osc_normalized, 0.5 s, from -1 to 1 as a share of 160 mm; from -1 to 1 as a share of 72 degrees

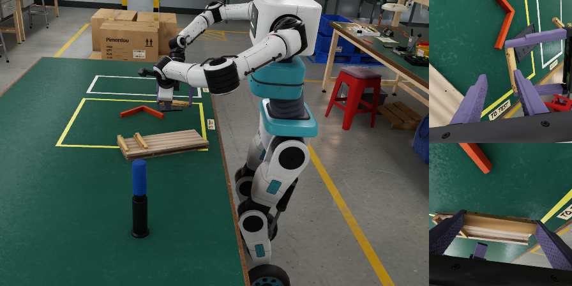R 427 -46 93, -2 63 -78, -98 -15 -10, 119. L 442 37 132, 0 -70 -72, -1 -72 70, 48. Base. Camera 314 1519 724, -4 -89 -46, -100 0 7

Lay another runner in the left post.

[0.064, 0.251, 0.035, 0.076, 0.082, -0.103, -0.70, -0.008, -0.009, 0.003, -0.004, 0.005, 0.006, 0.26, 0.000, 0.000, 0.000]
